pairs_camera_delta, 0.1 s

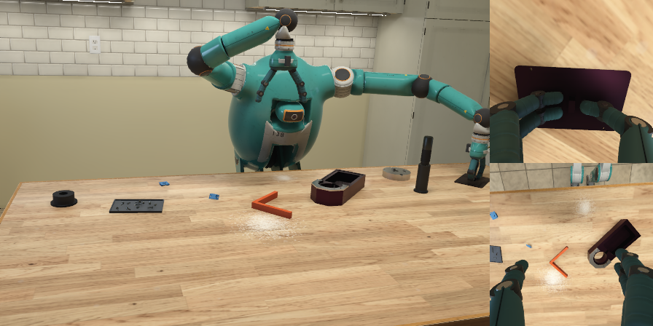R 116 -207 1518, -4 96 28, 97 -4 26, 126, tips 0 -75 146, 12 74 147, -12 74 147. L 850 63 1784, -4 96 28, -63 20 -75, 22, tips 0 20 130, 12 -19 131, -12 -19 131. Base. Camera 527, 4 -96 -28

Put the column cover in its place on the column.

L: position x=+0 y=+0 z=+0 grip=-11 thumb thumb_x=+0 thumb_y=-6 thumb_z=+0 index index_x=+0 index_y=+5 index_z=+0 middle middle_x=+0 middle_y=+5 middle_z=+0
